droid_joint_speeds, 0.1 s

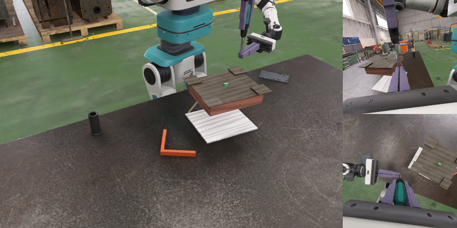R joints 107 13 -82 93 -73 100 83, 398 -1 350, 0 0 -100, 0 -100 0, 27. L joints 41 52 -67 104 -34 41 -95, 399 11 210, 0 -99 -15, -100 0 0, 2. Torso joints 393. Base. Camera 1111 -1067 802, -60 54 -59, 67 74 0

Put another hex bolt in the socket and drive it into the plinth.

[0.03, -0.02, 0.02, -0.04, 0.03, 0.03, -0.01, 1.00, 0.00, 0.00, 0.00, -0.01, 0.00, 0.01, 0.00, 1.00, 0.000, 0.000, 0.000, 0.00]
